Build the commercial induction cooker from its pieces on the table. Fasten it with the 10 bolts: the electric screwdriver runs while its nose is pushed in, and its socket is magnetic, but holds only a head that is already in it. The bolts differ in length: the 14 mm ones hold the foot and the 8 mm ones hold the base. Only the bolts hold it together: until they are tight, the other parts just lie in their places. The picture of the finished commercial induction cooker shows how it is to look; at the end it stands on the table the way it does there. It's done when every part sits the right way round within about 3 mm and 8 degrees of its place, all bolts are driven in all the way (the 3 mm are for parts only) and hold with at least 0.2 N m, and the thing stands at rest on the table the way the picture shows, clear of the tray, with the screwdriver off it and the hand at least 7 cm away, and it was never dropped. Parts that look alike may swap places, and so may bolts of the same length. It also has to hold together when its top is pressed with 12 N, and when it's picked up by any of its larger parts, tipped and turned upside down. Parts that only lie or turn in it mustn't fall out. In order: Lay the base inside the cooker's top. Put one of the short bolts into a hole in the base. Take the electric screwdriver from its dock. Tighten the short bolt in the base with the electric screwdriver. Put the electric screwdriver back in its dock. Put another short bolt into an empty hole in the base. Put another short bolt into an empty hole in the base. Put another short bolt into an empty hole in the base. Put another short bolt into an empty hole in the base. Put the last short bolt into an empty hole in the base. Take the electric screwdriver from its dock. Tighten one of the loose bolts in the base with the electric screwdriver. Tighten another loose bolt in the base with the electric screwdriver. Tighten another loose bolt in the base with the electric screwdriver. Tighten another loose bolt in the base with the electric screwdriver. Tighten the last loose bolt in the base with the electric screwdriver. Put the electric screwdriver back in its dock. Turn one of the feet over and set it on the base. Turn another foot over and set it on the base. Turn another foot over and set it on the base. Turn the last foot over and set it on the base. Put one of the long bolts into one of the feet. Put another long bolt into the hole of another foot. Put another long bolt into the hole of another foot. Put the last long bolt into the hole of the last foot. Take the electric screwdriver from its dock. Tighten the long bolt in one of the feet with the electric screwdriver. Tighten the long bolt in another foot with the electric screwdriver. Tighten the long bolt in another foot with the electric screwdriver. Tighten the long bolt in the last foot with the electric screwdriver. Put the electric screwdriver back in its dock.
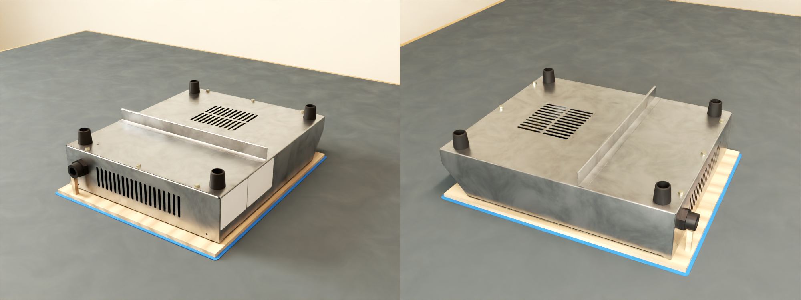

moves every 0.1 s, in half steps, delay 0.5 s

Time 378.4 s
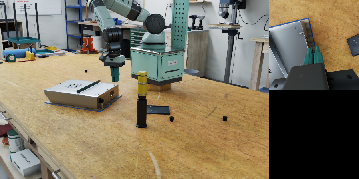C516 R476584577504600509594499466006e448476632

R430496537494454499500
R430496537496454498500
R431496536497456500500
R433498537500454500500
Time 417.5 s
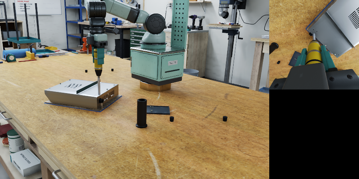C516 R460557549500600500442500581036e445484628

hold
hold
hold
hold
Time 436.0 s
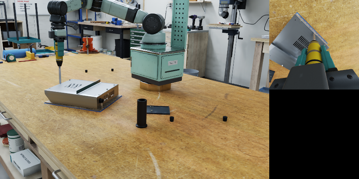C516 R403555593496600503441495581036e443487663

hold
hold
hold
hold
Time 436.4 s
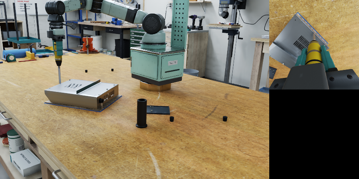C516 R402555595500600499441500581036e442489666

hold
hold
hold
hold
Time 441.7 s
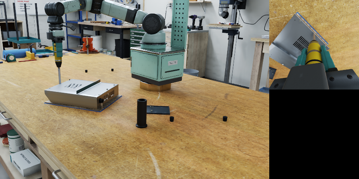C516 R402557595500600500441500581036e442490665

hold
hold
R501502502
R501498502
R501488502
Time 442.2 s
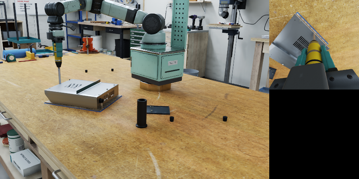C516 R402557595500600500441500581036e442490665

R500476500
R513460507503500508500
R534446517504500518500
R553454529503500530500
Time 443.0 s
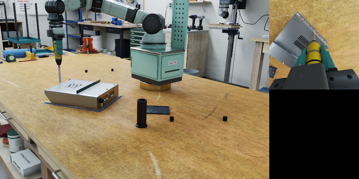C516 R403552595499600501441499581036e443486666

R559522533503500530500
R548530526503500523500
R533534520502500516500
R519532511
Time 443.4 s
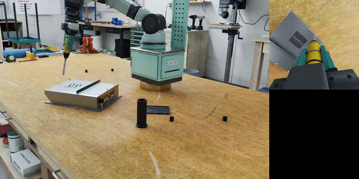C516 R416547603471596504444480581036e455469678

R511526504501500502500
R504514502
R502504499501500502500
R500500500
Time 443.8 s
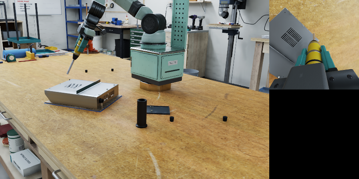C516 R427551609453588506450468580036e459465680

R500498500
hold
hold
hold
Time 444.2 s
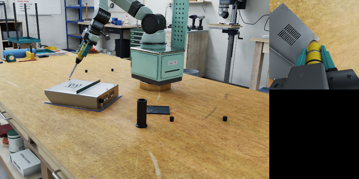C516 R429556610451587507450466580036e457466678

hold
hold
hold
hold
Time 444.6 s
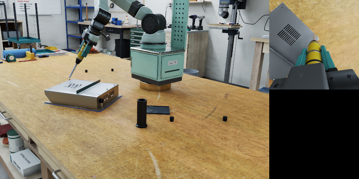C516 R429557610450586507451465580036e457466678

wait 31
R500494500
R500486500e502498506
R494470499499500498500
R484454500498500491500
R470448503498500481500
R457454506496500472500e508510529
R446470509494500464500
R441482508494500459500
R442496507495500461500
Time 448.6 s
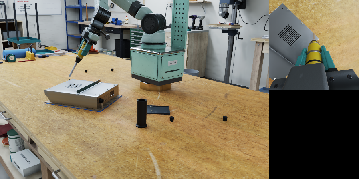C516 R429554610451587507450466580036e458466679

R447508506496500465500
R457520506496500472500
R467526506497500480500
R480526503499500488500
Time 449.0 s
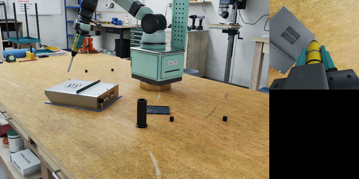C516 R421545612469595504445478581036e460467685

R488522501501500494500
R497514500
hold
R500498500
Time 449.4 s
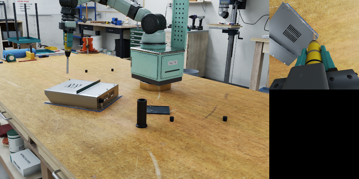C516 R410547613494600501442496581036e453477683

hold
hold
hold
hold
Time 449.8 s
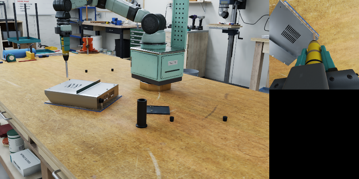C516 R407551613500600501441500581036e450482682

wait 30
R500494500
R500488503497500500500
R500484513490500500500
R500486533478500502500
R504492550466500501500
R507498561458500502500
R506506563454500503500e560572618
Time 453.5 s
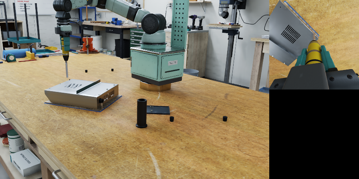C516 R407551613500600501441500581036e450482682

R505514562456500502500
R505522552463500501500
R501528540471500502500
R501528527481500502500
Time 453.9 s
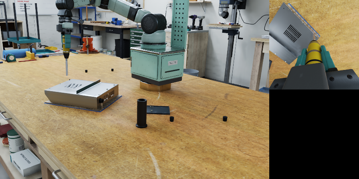C516 R407549619499599486441511580035e455484693

R500522513492500499500
R499514506
hold
hold
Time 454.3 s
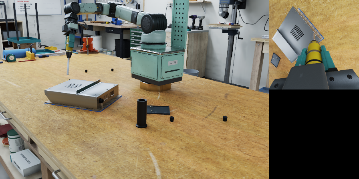C516 R408552632498590457441534573036e467499715

R500498500
hold
R500500500498500501500
hold
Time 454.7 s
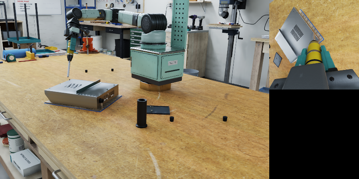C516 R408557635498586449441540570036e470507720

hold
hold
hold
hold
hold
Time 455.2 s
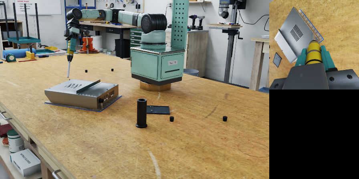C516 R408557635497586449441540570036e470507720

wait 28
R501498502
R505500503
R508504504
R510506503
R508508504
R507506502
R504506499
R502502496
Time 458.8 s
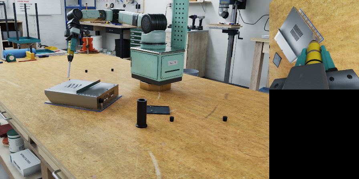C516 R409558636497586449441540570036e471508720

R500502497
R499500498
hold
R500500500
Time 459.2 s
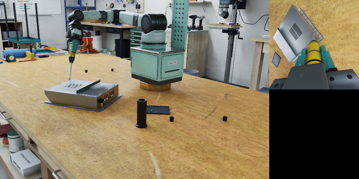C516 R410559636497586449441540570036e472508721

hold
R501500502
R500500500
R500502500
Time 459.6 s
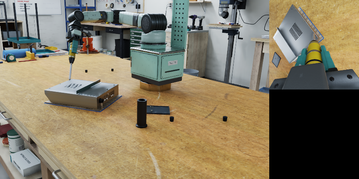C516 R410560636497586449441540570036e472509721

R500504497
hold
R501506494
hold
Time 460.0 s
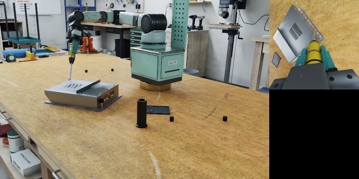C516 R411560636497586449441540570036e472509721

R499506496
hold
hold
hold
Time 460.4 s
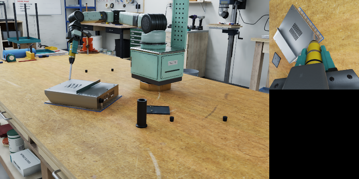C516 R410561635497586449441540570036e472509721

hold
R502502496
hold
R500500497
hold
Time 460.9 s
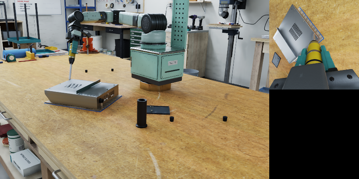C516 R410561635497586449441540570036e471509721

R500500497
R500500497500500500500
hold
hold
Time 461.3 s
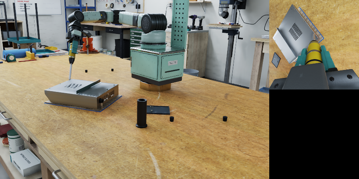C516 R410561635497586449441539570036e472509721

hold
hold
hold
hold
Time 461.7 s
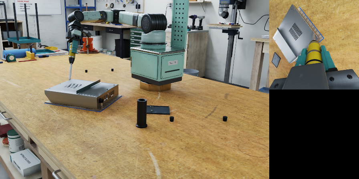C516 R410560635497586450441539570036e471508721

R501502494
R501504494
R501506494
R499506496
R499506496
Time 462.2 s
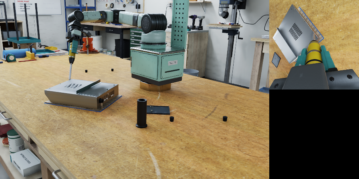C516 R410560635497586450441539571036e471508721

hold
R502504496
R503504495
hold
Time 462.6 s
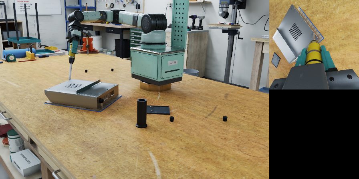C516 R410561635497586450441539571036e471508721

R501502494
hold
R500500497
R500500497
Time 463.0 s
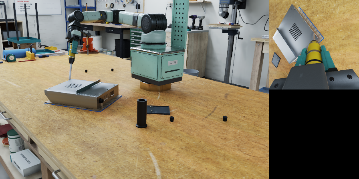C516 R411561635497586450441539571036e471508721

R500500497
hold
hold
hold
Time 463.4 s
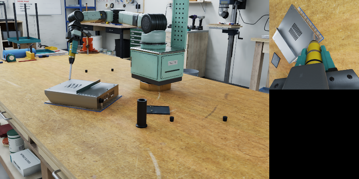C516 R410561635497587450441539571036e471508721

hold
hold
hold
hold
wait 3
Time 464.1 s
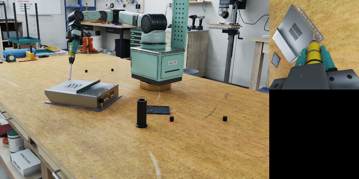C516 R410560635497587450441539571036e471508721

hold
R499500496
R499492488507500499500
R498484481514500499500
R497482474520500500500
R497482474522500498500
R498484468524500499500
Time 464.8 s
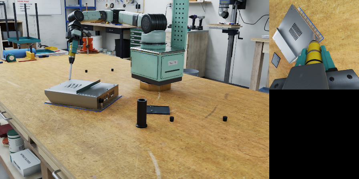C516 R410560635497587450441539571036e471508721

R498488468523500500500
R499492473520500500500
R498494478517500499500
R500496480514500499500
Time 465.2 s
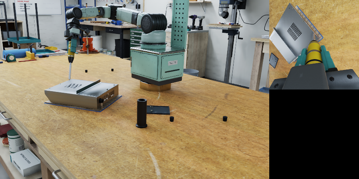C516 R410558631498592460441531575036e467502716

R500496480514500499500
R499496476517500499500
R499496473520500500500
R498498471520500500500
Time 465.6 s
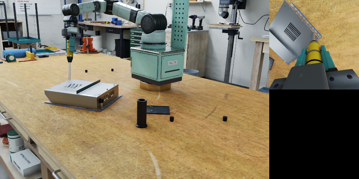C516 R410556625499597475441519579036e460492706

R497500474517500499500
R498502481513500500500
R499502486508500501500
hold
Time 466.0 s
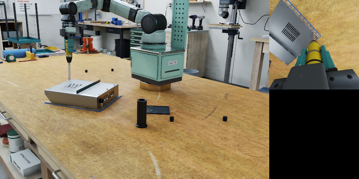C516 R409555620500599487441510580036e455487697

R499502498503500500500
R500502500
hold
hold
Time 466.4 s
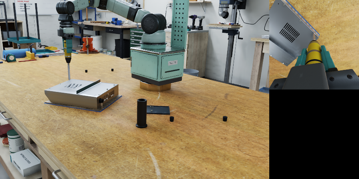C516 R409555615500600499441501581036e451483686

hold
hold
hold
hold
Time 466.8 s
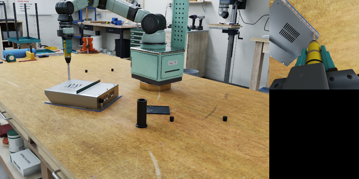C516 R409555615500600500441500581036e450483684

hold
hold
hold
hold
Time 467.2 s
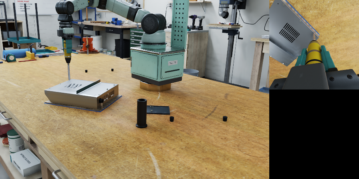C516 R409555615500600500441500581036e450483684

hold
R500506500
hold
R500508500
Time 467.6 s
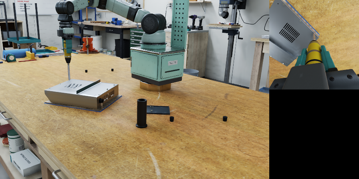C516 R409555615500600500441500581036e450483684

R501508502
R501508502
hold
hold
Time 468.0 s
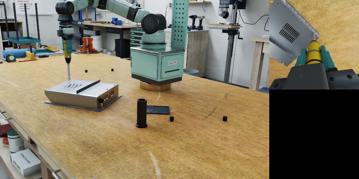C516 R409555615500600500442500581036e450483684

R498508501
hold
R500506500
hold
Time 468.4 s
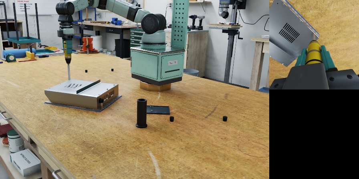C516 R409556615500600500441500581036e450483684

hold
hold
hold
R500508500
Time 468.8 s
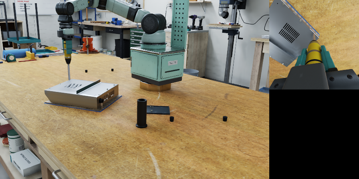C516 R409556615500600500441500581036e450483684

hold
hold
hold
hold
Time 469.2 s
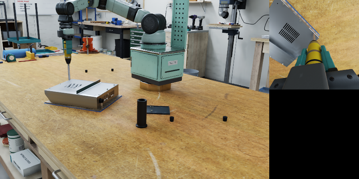C516 R409556615500600500441500581036e450483684

hold
R500508500
hold
hold
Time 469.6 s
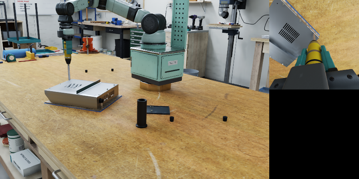C516 R409556615500600500441500581036e450483684

hold
hold
R500508500
hold
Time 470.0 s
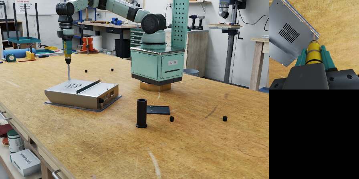C516 R409556615500600500441500581036e450483684

hold
hold
hold
hold
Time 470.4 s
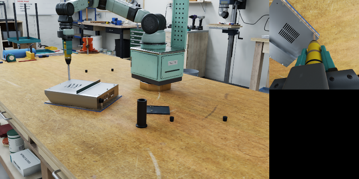C516 R409556615500600501441500581036e450483684

hold
hold
hold
hold
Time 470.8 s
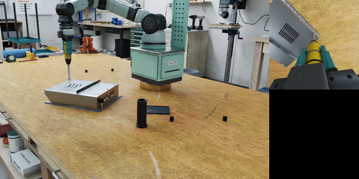C516 R409557615500600501441500581036e450484684

hold
hold
hold
hold
